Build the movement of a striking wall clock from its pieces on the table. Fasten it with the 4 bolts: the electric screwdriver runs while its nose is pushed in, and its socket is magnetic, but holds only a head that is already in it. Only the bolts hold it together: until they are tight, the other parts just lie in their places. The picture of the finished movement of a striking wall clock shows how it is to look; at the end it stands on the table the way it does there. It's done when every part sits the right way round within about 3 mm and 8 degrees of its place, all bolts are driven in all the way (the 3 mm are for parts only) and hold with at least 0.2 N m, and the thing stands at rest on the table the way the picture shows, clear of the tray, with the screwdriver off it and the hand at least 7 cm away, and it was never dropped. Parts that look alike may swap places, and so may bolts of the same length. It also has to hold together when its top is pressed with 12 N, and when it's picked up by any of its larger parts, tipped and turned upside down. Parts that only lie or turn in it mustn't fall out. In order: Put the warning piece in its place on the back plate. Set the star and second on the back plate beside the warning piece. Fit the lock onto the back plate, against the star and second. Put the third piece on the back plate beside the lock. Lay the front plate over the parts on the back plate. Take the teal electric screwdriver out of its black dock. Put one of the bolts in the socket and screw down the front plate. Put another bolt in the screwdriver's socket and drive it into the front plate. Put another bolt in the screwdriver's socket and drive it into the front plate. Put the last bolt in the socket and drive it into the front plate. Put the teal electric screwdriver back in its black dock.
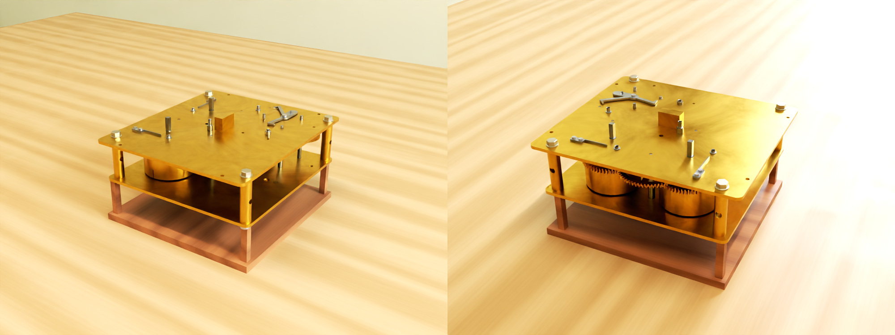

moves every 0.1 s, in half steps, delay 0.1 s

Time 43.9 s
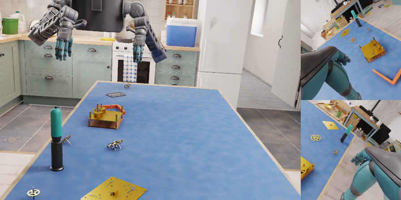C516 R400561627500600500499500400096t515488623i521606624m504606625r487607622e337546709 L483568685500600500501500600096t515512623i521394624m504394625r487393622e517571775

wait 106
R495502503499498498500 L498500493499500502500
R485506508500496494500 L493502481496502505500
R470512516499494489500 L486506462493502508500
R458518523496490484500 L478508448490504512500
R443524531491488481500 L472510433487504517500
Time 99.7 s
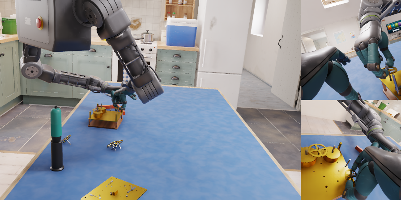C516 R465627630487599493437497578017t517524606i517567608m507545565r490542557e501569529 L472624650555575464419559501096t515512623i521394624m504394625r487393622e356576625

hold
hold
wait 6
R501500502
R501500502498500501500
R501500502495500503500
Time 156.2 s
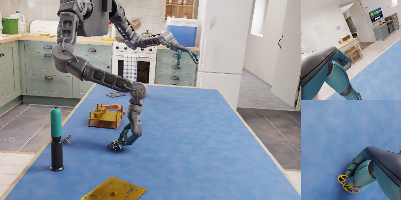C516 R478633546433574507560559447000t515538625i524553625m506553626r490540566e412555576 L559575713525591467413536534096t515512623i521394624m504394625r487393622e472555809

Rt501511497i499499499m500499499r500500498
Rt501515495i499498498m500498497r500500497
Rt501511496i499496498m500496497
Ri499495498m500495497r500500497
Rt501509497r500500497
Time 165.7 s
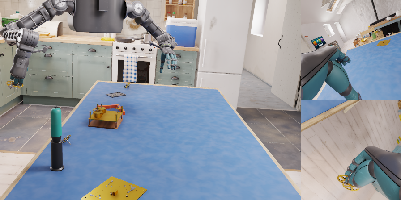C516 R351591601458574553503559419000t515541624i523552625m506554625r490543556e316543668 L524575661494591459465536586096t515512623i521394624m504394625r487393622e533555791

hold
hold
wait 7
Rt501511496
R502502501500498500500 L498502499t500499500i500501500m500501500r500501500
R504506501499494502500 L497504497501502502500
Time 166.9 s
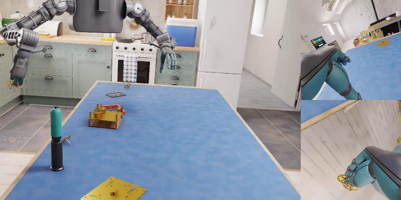C516 R350591601458574553503559419000t514541624i523552625m506554625r490543556e316543668 L524575661494591459465536586096t515512623i521395624m504394625r487393622e533555791

R509512505501488502500 L493508494t500497501i500502501m500502500r500503500
R516516509501480504500 L492510491503504505500m500503500
R521522513501474504500 L487514488502506507500t500495501i500505501m500505500r500505500
R527528514500468506500 L486518483504506507500t500496501i500503501m500501500r500504500
R528530517500464506500 L485522481504508507500t500487503i500507502m500502501r500506500
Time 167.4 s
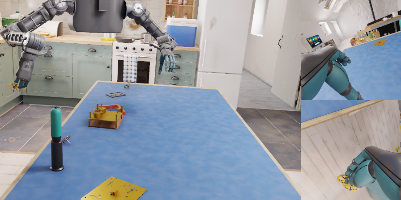C516 R353595603448572545514560421000t514541624i523552625m506554625r490543556e316543668 L522578659489591461466533588094t515507624i521399626m504398625r488398622e533555789

R530526517500462508500 L483520478503508509500t500473502i500515502m500507501r500505500
R530526519500464508500 L483522480505508510500t501471501i499516502m500508500
R530526517500464508500 L483522480506508508500t502465497i499520501m500511500
R531524515500464508500 L485520481505508506500t501483497i500510500m500506500r500502500
R533522514500464508500 L483520480505508506500t499514498i501500497m500510499r500512500
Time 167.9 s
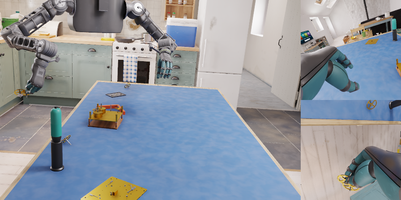C516 R361602607429567522537562431000t514541624i523552625m506554625r490543556e318546669 L516585653479592467471526592037t517467625i520422628m504409626r488404622e533557781

R535520515499464510500 L483520478506508508500t498524499i501493497m500506499r500511500
R537520515499464510500 L483522478506510508500
R537518515499464510500 L483522480505510506500t500505499i500500499m500504500r500505500
R537518515498464512500 L481524480505508504500t500499500i500503500r500504500
R537518515498464512500 L479522479505508504500t500494500i500505500m500505500r500505500
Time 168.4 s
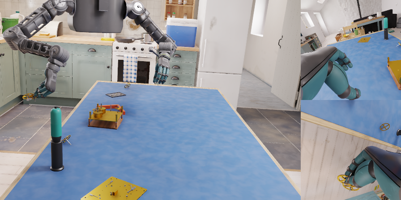C516 R370607610420561499550565443000t514541624i523552625m506554625r490543556e320548669 L512590649471592473477520595058t515489624i521417625m504416625r488416622e532557775

R538516513498464512500 L482522478505508504500i500505500m500505500r500505500
R538514513498464512500 L483522480505508504500t500495500i500505500m500505500r500505500
R539512516498466512500 L481524480505508504500t500496500i500505500m500505500r500505500
R541510516500466515500 L481524480506508502500t500496500i500505500m500505500r500505500
R544510515500464515500 L483522480506508502500t500497500i500504500m500505500r500505500
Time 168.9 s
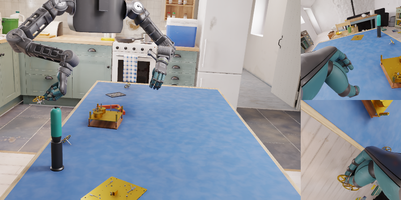C516 R380610612419551472558571460000t514541624i523552625m506554625r490543556e324551669 L507596643467592480484515598043t515482624i521425625m504424625r488424622e530558767

R546510514498464514500 L483522480506508500500t500493500i500507500m500507500r500505500
R544508513498466514500 L483522480506508500500t501492499i500504500m500502500r500505500
R546508514498466514500 L479522479504508499500t501481496i500510498m500504499r500505500
R548506514497466516500 L481522480504508499500t503470490i499517495m500509497r500506500
R548504514497466516500 L481522480505506497500t502474490i499516495m500510497
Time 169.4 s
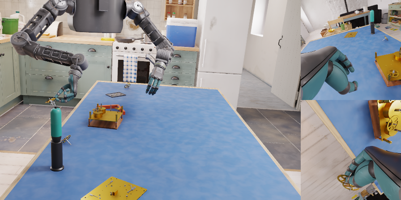C516 R392612615426540446558578478000t514541624i523552625m506554625r490543556e330554668 L502602638465593488491510599020t516468622i521435624m504431625r488432622e527559759

R548502514497466516500 L481522480505506497500t503477490i499515495m500511497r500505500
R548500514497466516500 L481522480506506495500t501492497i500508498m500506499r500505500
R549500517499468518500 L481524480504506495500t502487494i500513496m500506499r500505500
R553498520499468518500 L481524480504506495500t502485492i500516494m500505499
R553498520497466518500 L480522482504504493500t503483492i499516494m500506499
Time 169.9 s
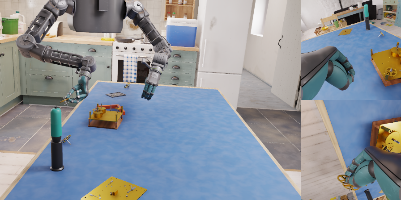C516 R407612619443526422548587494000t514541624i523552625m506554625r490543556e339557666 L497609633468595494498505600000t516450617i521444623m504445621r488440622e522559749

R554498520497466516500 L479520481504504493500t503486493
R555494518497466518500 L479522481504504493500t502490496i499514495m500503500
R555492518497468518500 L481524480503504490500t499517508i501498502m500494504
R555492518497468518500 L480524482503502490500t499516507
R554494522497468518500 L478524483503502490500i501498501
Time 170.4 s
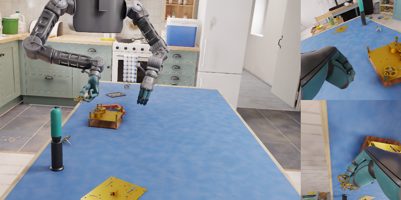C516 R422610624465516408534594504000t514541624i523552625m506554625r490543556e347559664 L492615628475597499501502600002t515459623i520442625m504442625r488440622e516559742

R556492521497466518500 L478522483502502488500
R554492520497466518500e533496487 L480522482502500488500
R554492520495468517500 L480524482502500488500
R554492522495468517500 L480522484500500487500
R553492526494468519500 L481520486500500487500
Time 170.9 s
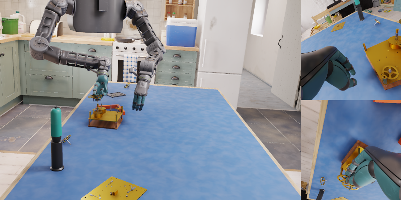C516 R437608628490510401518598508000t514541624i523552625m506554625r490543556e354558662 L487621624485599501502500600009t515465624i521441625m504441626r488440622e511559736

R546494526495470517500 L483522487500498487500
R541502523495474515500t502511496 L483520487500498487500
R532510518497478512500 L483518489500500487500
R523518513498486508500 L486516490500500487500
R514520508499492504500 L488512492498500491500
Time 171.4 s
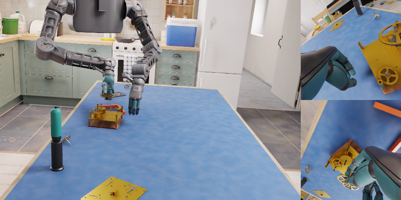C516 R448608634512506401502600506000t514541624i523552625m506554625r490543556e362558661 L483626620496600500502500600009t515465624i521441625m504441626r488440622e505559732

R505520504 L493508496500498494500
R500514500 L496504499
R500506500
L500502500
hold
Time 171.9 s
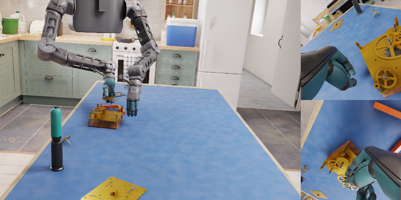C516 R450612635515505401501600506000t514541624i523552625m506554625r490543556e363559662 L482627619500600500501500600009t515465624i521441625m504441626r488440622e502560730

hold
hold
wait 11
R500502500
R500506500498500499500
R500514500496500499500
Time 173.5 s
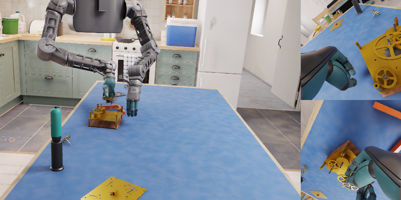C516 R449612635514505401501600506000t514541624i523552625m506554625r490543556e363559662 L482627619500600500501500600009t515465624i521441625m504441626r488440622e502560730

R500520500496498499500
R500526500496498499500
R500528500496500499500
R500526500496500499500
R500520500
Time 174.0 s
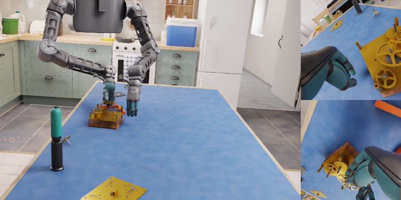C516 R450618635515502401503600502000t514541624i523552625m506554625r490543556e364561664 L482627619500600500501500600009t515465624i521441625m504441626r488440622e502560730

R500514500
R502510501
hold
hold
hold
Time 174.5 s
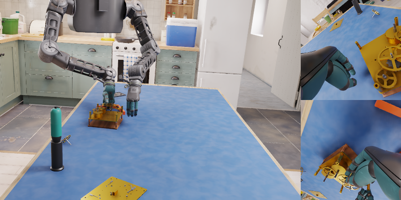C516 R450621635515501401503600501000t514541624i523552625m506554625r490543556e365562665 L482627619500600500501500600009t515465624i521441625m504441626r488440622e502560730

hold
hold
hold
hold
Rm500494497
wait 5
R500502500
R500504500501500498500
R500508500
R500510500
R500510500498500499500t502511496
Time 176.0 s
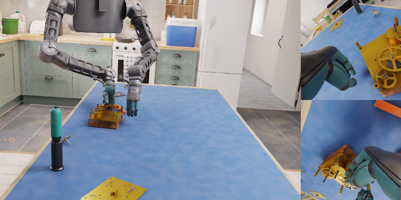C516 R450622635515501401503600502000t514541624i523552625m507554625r490543556e365562665 L482627619500600500501500600009t515465624i521441625m504441626r488440622e502560730

R499510502
R499508502501500498500
R499504502
hold
hold
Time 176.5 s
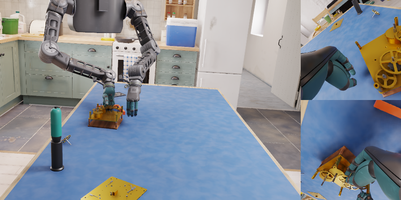C516 R450624635515501401504600501000t514541624i523552625m507554625r490543556e365563666 L482627619500600500501500600009t515465624i521441625m504441626r488440622e502560730

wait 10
R500502500498500501500
R500504500
R500504500501500502500
R500502500506500502500
R498500499511500499500m499495498
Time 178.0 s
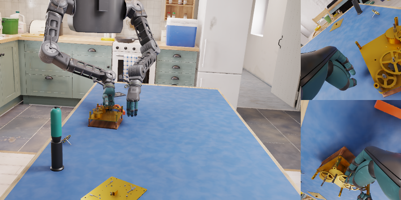C516 R450624635515501401503600502000t514541624i523552625m506553625r490543556e366563667 L482627619500600500501500600009t515465624i521441625m504441626r488440622e502560730

R498500499515500500500
R498498499515498500500
R502498501513498500500
Rm500495497
hold
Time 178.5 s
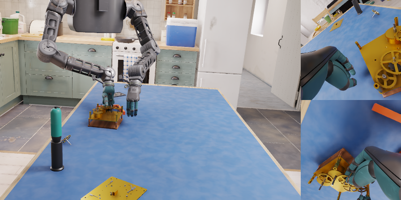C516 R450625635516512402503599513000t514541624i523552625m506554625r490543556e363562665 L482627619500600500501500600009t515465624i521441625m504441626r488440622e502560730

Rm500494497
hold
hold
hold
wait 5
R500500500504500499500t501506498i499497499m500497498
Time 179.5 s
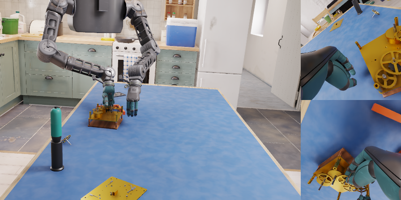C516 R450625635516512402503599513000t515541624i523552625m507554625r490543556e363562665 L482627619500600500501500600009t515465624i521441625m504441626r488440622e502560730

R500498500512500502500t500501500i500499500m500499500
R501498498514500502500t500498500i500502500m500502500
R500498500512500502500t500497500i500503500m500503500
R500498500508500500500
hold
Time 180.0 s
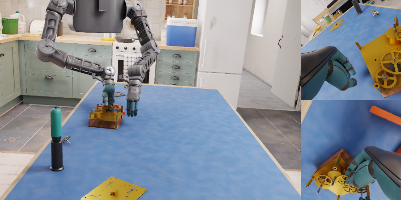C516 R449625635516521404502598522002t514538624i523555626m507556625r490543556e362561664 L482627619500600500501500600009t515465624i521441625m504441626r488440622e502560730

Ri500502500r500499503
Rt501499500r500498506
Rr500497507
Rr500498506
Rt500499500r500500505
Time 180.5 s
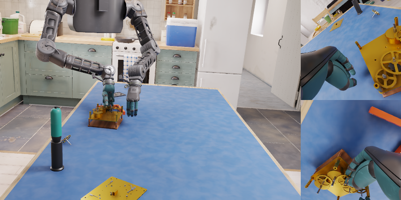C516 R450625635516522404502597523005t515537624i523557626m507557625r490541561e362561664 L482627619500600500501500600009t515465624i521441625m504441626r488440622e502560730

Rr500500503
hold
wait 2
R499500502
hold
R498500506
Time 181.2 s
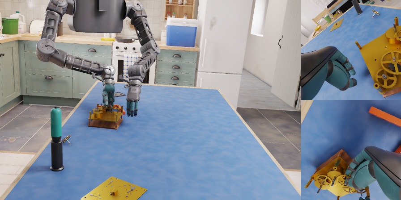C516 R450624635516522404502597523006t515536624i523557626m507557625r490540566e362561664 L482627619500600500501500600009t515465624i521441625m504441626r488440622e502560730

R497498510
R496492520
R495482532e497496497
R494474540
R494470542
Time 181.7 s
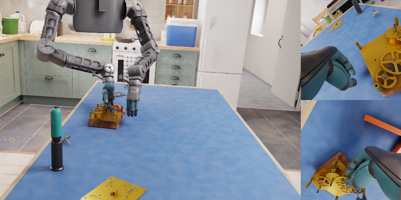C516 R449622641516522404502597523006t515536624i523557626m507557625r490540566e361561664 L482627619500600500501500600009t515465624i521441625m504441626r488440622e502559730

R494472540
R495476532 L500500500
R498484520
R499492510
hold
